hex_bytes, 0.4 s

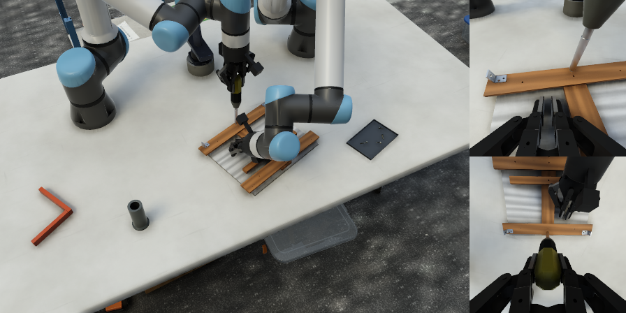R -4 872 969, 0 100 -1, -72 -1 -70, 32. L 2 1043 880, -43 66 61, 82 0 58, 11. Camera 1073, -1 78 62, 100 1 0

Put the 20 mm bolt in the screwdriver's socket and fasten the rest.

800802756800800800BD8800800800800800800E0C
